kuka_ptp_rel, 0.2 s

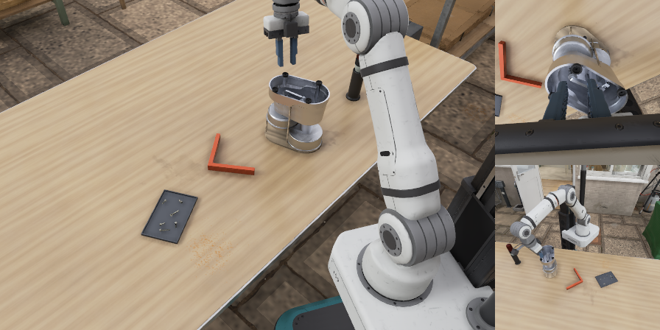R joints 84 36 69 2 89 6, 127 -575 994, -1 25 -97, -100 0 1, 25. Torso joints 401. Base. Camera 508 372 1679, -19 -65 -74, -96 27 1

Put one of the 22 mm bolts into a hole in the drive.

PTP_REL {A1 0.01, A2 -0.22, A3 -0.55, A4 0.00, A5 0.75, A6 0.00}
SET_torso({t1 20.2})
